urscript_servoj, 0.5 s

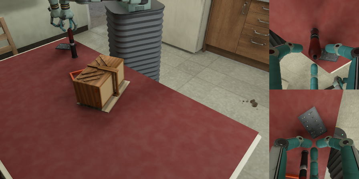R joints 89 33 -97 86 -125 107 21, 546 -215 182, -5 -9 -99, -100 4 5, 11, tips 0 -14 132, 12 7 133, -12 7 133. L joints 98 8 -103 87 -110 95 59, 495 -26 220, 0 1 -100, 99 16 0, 57, tips 0 36 138, 32 -18 138, -32 -18 138. Torso joints 402. Base. Camera 627 1545 835, -29 -74 -61, -93 38 -1
servoj([1.5538, 0.5835, -1.6947, 1.4979, -2.1828, 1.8645, 0.3591]) # right
rq_move(234) # right
set_thumb([0.000, -0.014, 0.132]) # right
set_index([0.012, 0.007, 0.133]) # right
set_middle([-0.012, 0.007, 0.133]) # right
servoj([1.7049, 0.1311, -1.7909, 1.5220, -1.9259, 1.6519, 1.0288]) # left
rq_move(152) # left
set_thumb([0.000, 0.036, 0.138]) # left
set_index([0.032, -0.018, 0.138]) # left
set_middle([-0.032, -0.018, 0.138]) # left
set_torso([0.402])
set_base([0.000, 0.000, 0.0000])

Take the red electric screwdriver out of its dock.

servoj([1.5540, 0.5839, -1.6946, 1.4991, -2.1830, 1.8645, 0.3599]) # right
set_thumb([0.000, -0.014, 0.133]) # right
servoj([1.5850, 0.1153, -1.8384, 1.4951, -2.0001, 1.5582, 1.0790]) # left
set_middle([-0.032, -0.018, 0.139]) # left
set_base([0.000, 0.000, -0.0002])
